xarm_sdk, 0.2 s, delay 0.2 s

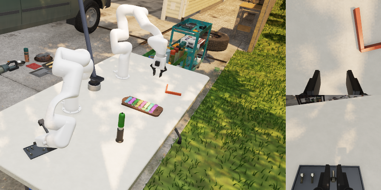R 185 -713 60, -79 26 -55, 32 95 0, 11. L 390 301 150, 0 0 -100, 100 4 0, 45. Camera 1058 -1475 1010, -35 80 -49, 88 46 12
right.set_servo_cartesian([184.9, -712.9, 60.3, -180.0, -56.5, 161.5])
right.set_gripper_position(103)
left.set_servo_cartesian([389.7, 301.4, 149.7, -180.0, 0.1, 92.4])
left.set_gripper_position(426)

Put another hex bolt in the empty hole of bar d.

right.set_servo_cartesian([234.7, -630.2, 67.2, -179.9, -42.9, 166.7])
right.set_gripper_position(68)
left.set_servo_cartesian([389.6, 301.5, 149.7, -180.0, 0.0, 92.4])
